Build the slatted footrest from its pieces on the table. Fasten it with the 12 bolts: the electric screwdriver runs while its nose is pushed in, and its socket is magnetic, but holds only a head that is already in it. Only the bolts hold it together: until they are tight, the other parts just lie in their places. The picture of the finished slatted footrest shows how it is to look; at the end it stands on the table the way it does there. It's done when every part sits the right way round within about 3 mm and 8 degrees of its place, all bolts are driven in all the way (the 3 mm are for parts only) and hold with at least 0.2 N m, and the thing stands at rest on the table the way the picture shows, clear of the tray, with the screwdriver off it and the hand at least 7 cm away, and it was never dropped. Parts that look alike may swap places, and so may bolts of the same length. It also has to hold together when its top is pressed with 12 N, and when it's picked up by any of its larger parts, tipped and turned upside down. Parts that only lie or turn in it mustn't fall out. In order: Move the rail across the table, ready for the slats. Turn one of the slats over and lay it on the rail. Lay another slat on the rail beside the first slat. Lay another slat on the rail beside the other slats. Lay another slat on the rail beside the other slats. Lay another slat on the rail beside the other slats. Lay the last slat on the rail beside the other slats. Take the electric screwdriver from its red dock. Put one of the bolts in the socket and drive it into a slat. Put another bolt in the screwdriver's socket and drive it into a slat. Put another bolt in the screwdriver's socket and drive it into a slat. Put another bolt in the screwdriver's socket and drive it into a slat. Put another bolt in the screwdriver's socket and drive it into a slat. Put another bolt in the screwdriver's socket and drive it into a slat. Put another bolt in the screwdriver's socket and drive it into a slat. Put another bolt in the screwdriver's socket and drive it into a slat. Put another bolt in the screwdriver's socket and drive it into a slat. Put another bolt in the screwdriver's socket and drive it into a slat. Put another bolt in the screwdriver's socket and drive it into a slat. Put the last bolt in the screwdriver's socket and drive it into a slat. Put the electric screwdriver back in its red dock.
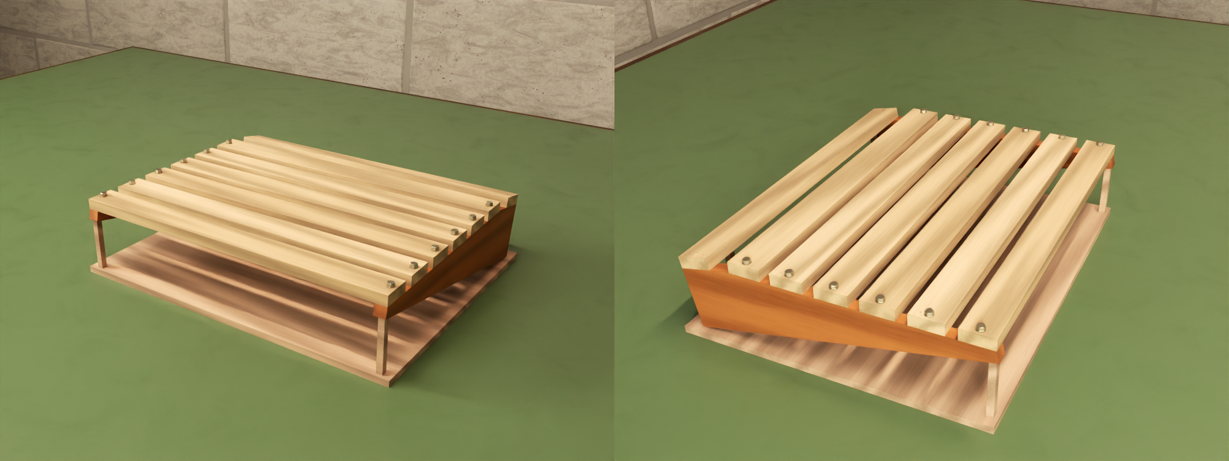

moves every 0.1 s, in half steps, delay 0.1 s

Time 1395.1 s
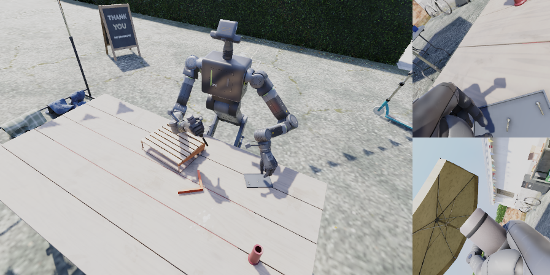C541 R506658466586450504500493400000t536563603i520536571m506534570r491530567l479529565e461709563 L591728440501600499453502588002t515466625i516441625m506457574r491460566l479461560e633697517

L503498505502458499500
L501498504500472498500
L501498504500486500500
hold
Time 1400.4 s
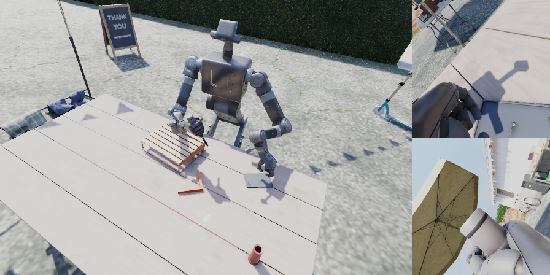C541 R506658466586450504500493400000t536563603i520536571m505534570r491530567l479528565e461709563 L592728441502600500435501576009t518470607i518436608m507457574r491460566l479461560e626700515

Lt500499498i501506498m500500497r500500497l501500497
Lt500496497i501507497
Lt500495498m500500497r500500497
Rl500511482 Lt500499501i499496502m500500502r500500502l500500502
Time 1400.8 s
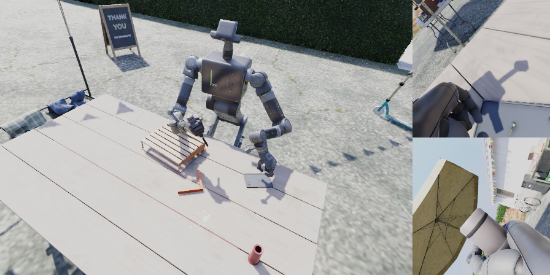C541 R506658466586450504500493400000t536563603i520536571m505534570r491530567l479528565e461709563 L592728440502600500435501576003t517468604i519443605m507457571r491460563l479461557e626700515

Ll500500502
Lt500501502
Lm500500502r499500502l500500501
Li500499500
hold
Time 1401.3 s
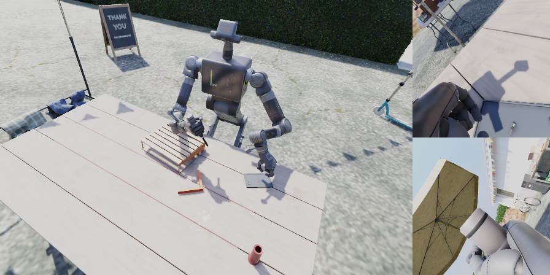C541 R506658466586450504500493400000t536563603i520536571m505534570r491530567l479529565e461709563 L592728440502600500435501576006t517469606i518438608m507457574r490460566l479461559e626700515

hold
hold
hold
hold
Rr498513485
hold
hold
Ri501510486
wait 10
Ri502510486l499510483
hold
hold
hold
L494502500
Rr499513485 L488510497499500498500
L483522494497500495500
Rl500510482 L479528493495500495500
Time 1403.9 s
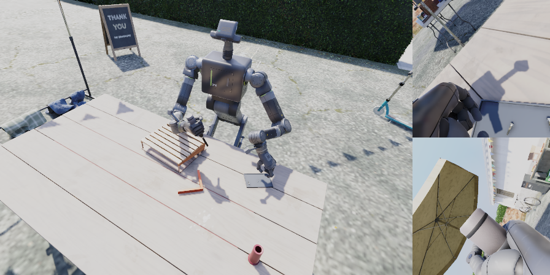C541 R506658466586450504500493400000t536563603i520536571m505534570r491530567l479529565e461709563 L591729440503600499435502576006t517469606i518437608m507457575r490460566l479461560e625700514

L475534492495500497500
L479532493495500497500
L489526495
L494518499
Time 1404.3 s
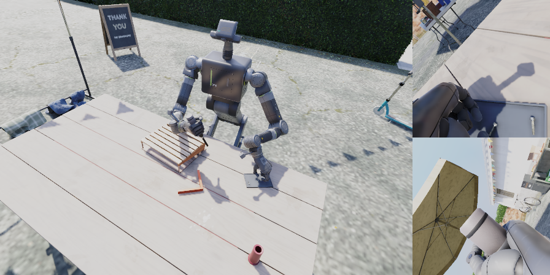C541 R506658466586450504500493400000t536563603i520536571m505534570r491530567l479529565e461709563 L587736438506600497435506576006t517469606i518437608m507457575r490460566l479461560e621703514

L500510502
L499506504
hold
hold
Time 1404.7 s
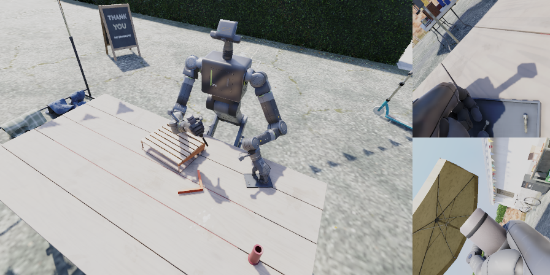C541 R506658466586450504500493400000t536563603i520536571m505534570r491530567l479529565e461709563 L586739438506600496435506576006t517469606i518437608m507457575r490460566l479461560e620704515

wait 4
Ri501510485 L500500502
L500502502
hold
L500500502
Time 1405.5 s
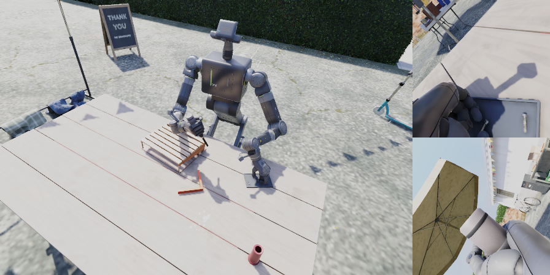C541 R506658466586450504500493400000t536563603i519536571m505534570r491530567l479529565e461709563 L586739438506600496435506576006t517469606i518437608m507457575r490460566l479461560e620704515

L500500502
L500502502
Ri502510485
L500502502t500496500i500504500
Lt500498500i500502499m500500499r500500499
L500504502t501496499i501504498m500500497r500500497l500500498
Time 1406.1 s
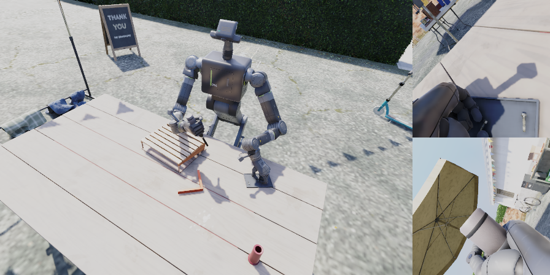C541 R506658466586450504500493400000t536563603i520536571m505534570r491530567l479529565e461709563 L586740437505600496435507576004t517467606i518439608m507457575r490460566l479461560e620704515

Lt501495498i501505497
Lm500500497r500500497l501500497
Li500503499m500500497r500500497l501499497
Lt500498500i500502500m500500497
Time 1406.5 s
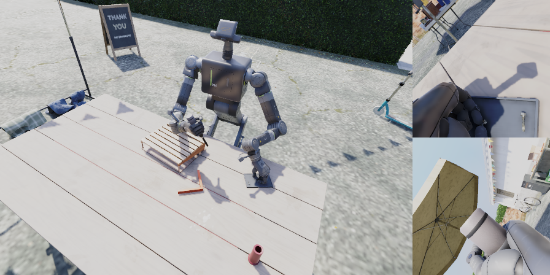C541 R506658466586450504500493400000t536563603i520536571m505534570r491530567l479529565e461709563 L586740437505600496435506575000t518461603i519444605m507457571r490460562l479460556e620704515

L500500502t500498500m500500497r500500497l500500498
L499502504t500498500i500502500m500500497r500499497l500500498
Lt500498500m500500497l500500498
Lt500498500i500502500m500500497r500499497l500499498
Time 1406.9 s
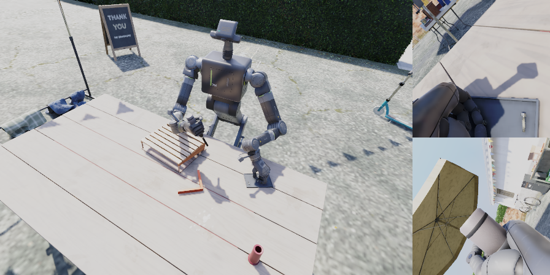C541 R506658466586450504500493400000t536563603i520536571m505534570r491530567l479529565e461709563 L586740437506600496435507575000t518460603i519445605m507457567r490460559l479460554e620704516

Rr498513485 L500504502m500500497l500499498
Lt500498500i500503500r500499498l500499498
Lm500499498
Lr500499499l500499499
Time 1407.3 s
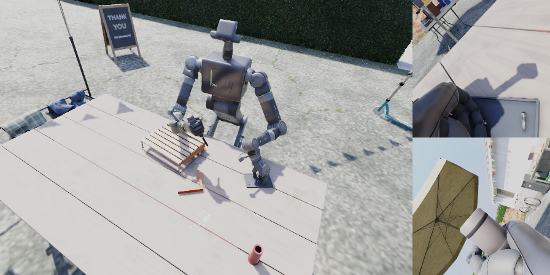C541 R506658466586450504500493400000t536563603i520536571m505534570r491530567l479529565e461709563 L586740437506600496435507575000t518460604i519446605m507457564r490459557l478459552e620704516

L497504503t500497500m500499499r500498499
Lm500499499
Lt500497499
Lt500497499i500504499
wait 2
Le412570556
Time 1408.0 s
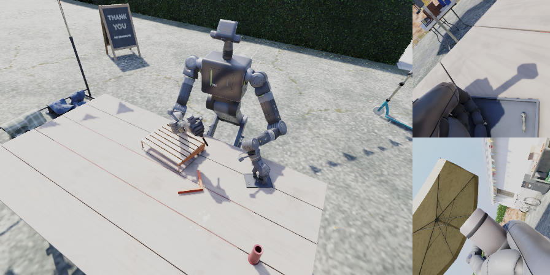C541 R506658466586450504500493400000t536563603i520536571m505534570r491530567l479529565e461709563 L586740437506600496435507575000t518460604i519446606m507455562r490457556l478458551e620704515

hold
L502506509t501496498i501504498
Rl500511481
L503502505
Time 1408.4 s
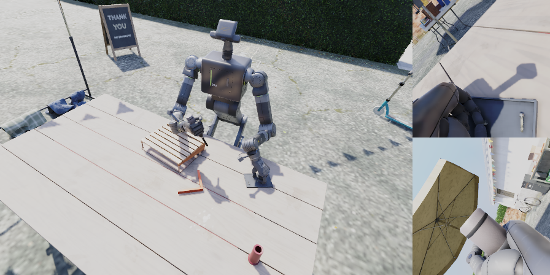C541 R506658466586450504500493400000t536563603i520536571m505534570r491530567l479529565e461709563 L586740437505600496435507576000t518459604i519446606m507455562r490457556l478458551e609713522

L501500504t500496499
L501494502
L501484502
Rr499513485 L499470504500502502500
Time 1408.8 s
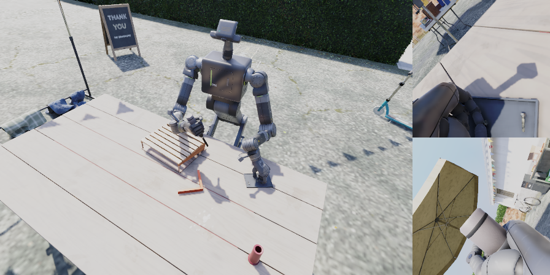C541 R506658466586450504500493400000t536563603i520536571m505534570r491530567l479529565e461709563 L586739437506600496435506575000t518459605i519446606m507455562r490457556l478458551e609712522

L495456505499504506500i500505498
L488448507500508515500
L481450512502514525500t501496498
Ri501510485 L469460517501522537500i501505497
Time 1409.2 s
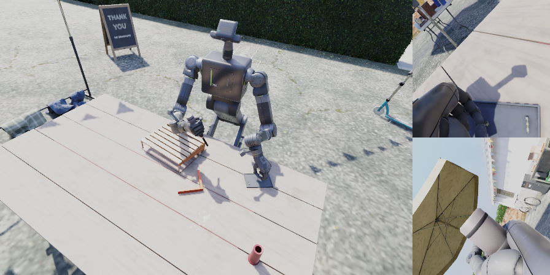C541 R506658466586450504500493400000t536563603i520536571m505534570r491530567l479529565e461709563 L585732438499600496437502578000t518459605i519447607m507455562r490457556l478458551e610712521

L460474521500528548500
L453484523501532554500
R500496502l500510482 L453486523500532558500
R505496497 L451486523499534560500
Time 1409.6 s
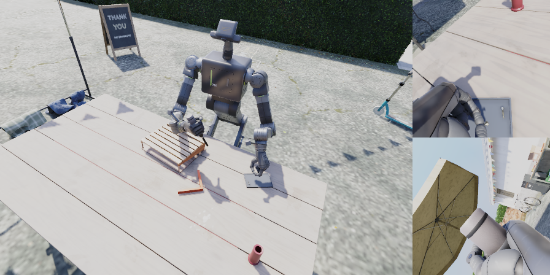C541 R506658466586450504500493400000t536563603i519536571m505534570r491530567l479529565e461709563 L575728442466594501456484588000t518459605i519447607m507455562r490457556l478458551e611714526

R514498495 L451488523499534560500
R527498490 L449490522502534558500
R536500486l499510482 L449490522501534560500
R548500483 L450492520501534560500
